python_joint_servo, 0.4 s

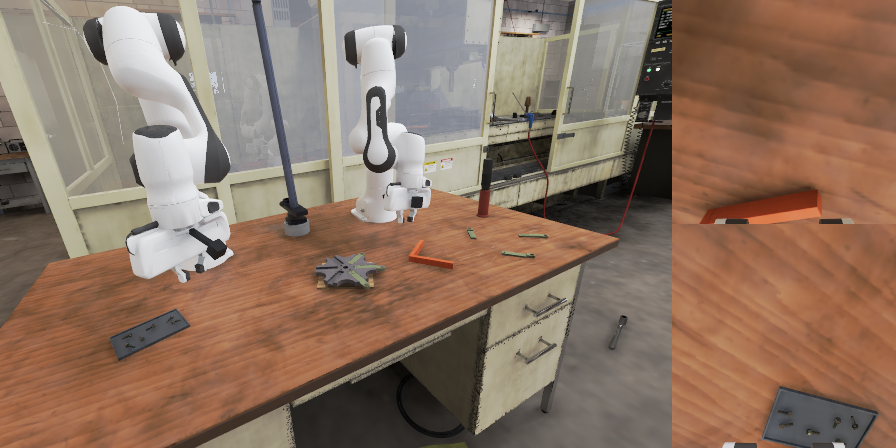R joints 45 -7 -52 152 -10 33 -31, 479 -401 169, 0 0 -100, 54 -84 0, 26. L joints -1 -5 31 173 76 8 -35, 329 282 88, 10 -16 -98, -15 97 -17, 34. Camera 1143 -393 473, -84 42 -35, 47 88 -6
right.servo_j([0.781, -0.124, -0.904, 2.651, -0.175, 0.577, -0.548])
right.gripper.move(0.026)
left.servo_j([-0.010, -0.089, 0.544, 3.020, 1.328, 0.140, -0.614])
left.gripper.move(0.034)

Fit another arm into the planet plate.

left.servo_j([-0.269, -0.115, 0.568, 3.030, 1.065, 0.185, -1.191])
